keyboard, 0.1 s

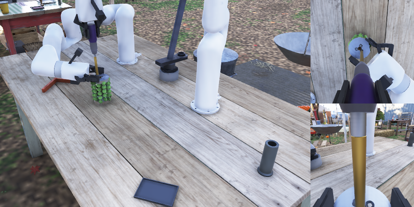R -251 515 1128, 99 12 -7, -7 0 -100, 76. L -256 327 1130, 0 100 0, -81 0 -58, 34. Camera 644, 0 51 86, 100 0 0

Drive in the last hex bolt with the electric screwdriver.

R> x16 L> f1 x16
